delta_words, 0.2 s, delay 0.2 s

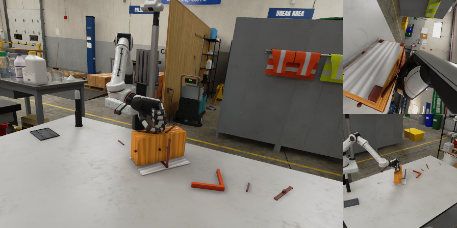R -25 342 821, 44 53 -72, 85 0 52, 0, tips 24 55 154, 26 76 157, 9 62 101, -14 58 90, -30 56 81. Base. Camera 503, 3 30 95, 100 -10 0

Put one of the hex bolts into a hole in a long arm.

R down 1 tipaway 0t500502499i500498499m500500500r500500500l500500501
